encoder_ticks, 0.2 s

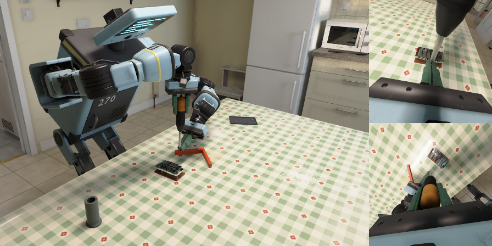R joints 135 14 -86 89 -76 98 113, 492 -17 1005, 0 0 -100, -60 -80 0, 34. L joints 89 38 -73 105 -81 40 -40, 491 -4 840, 5 -87 -49, -100 -6 0, 1. Torso joints 350. Base. Camera 1109 -866 1429, -52 74 -41, 81 59 3
3587,2211,1072,3064,1183,3160,3334,34,3061,2486,1218,3246,1130,2498,1595,1,350,0,0,2048

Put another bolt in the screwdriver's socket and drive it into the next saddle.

3588,2211,1073,3063,1184,3162,3332,0,3060,2487,1219,3247,1130,2497,1595,0,350,0,0,2048
